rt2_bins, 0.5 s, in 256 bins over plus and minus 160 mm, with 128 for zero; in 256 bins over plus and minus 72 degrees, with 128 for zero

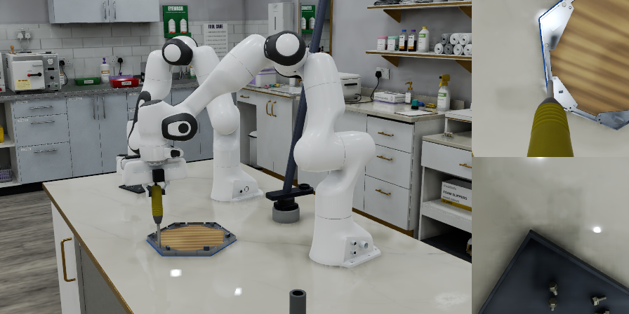R 347 -644 35, 0 0 -100, 79 -62 0, 14. L 511 47 198, 0 0 -100, -100 10 0, 34. Camera 1062 1659 707, -45 -86 -23, -89 46 -2

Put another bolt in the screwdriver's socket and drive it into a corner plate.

0 124 123 135 128 128 128 224 128 128 128 128 128 128 169
